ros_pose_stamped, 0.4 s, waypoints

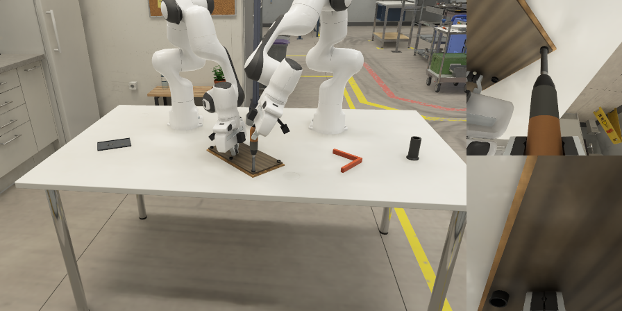R 423 -50 789, 5 15 -99, -94 34 0, 2. L 566 44 929, 8 -47 -88, 98 18 0, 30. Camera 1842 161 1439, -90 -14 -42, -14 99 -3
right_pose: {position: {x: 0.4226, y: -0.0500, z: 0.7893}, orientation: {x: -0.572, y: 0.817, z: 0.046, w: 0.065}}
right_gripper: {position: 0.0016}
left_pose: {position: {x: 0.5660, y: 0.0435, z: 0.9290}, orientation: {x: 0.622, y: 0.743, z: -0.159, w: 0.189}}
left_gripper: {position: 0.0302}

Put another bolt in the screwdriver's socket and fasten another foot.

right_pose: {position: {x: 0.4227, y: -0.0500, z: 0.7866}, orientation: {x: -0.569, y: 0.818, z: 0.046, w: 0.066}}
right_gripper: {position: 0.0000}
left_pose: {position: {x: 0.5656, y: 0.0435, z: 0.9249}, orientation: {x: 0.621, y: 0.744, z: -0.158, w: 0.188}}
left_gripper: {position: 0.0000}
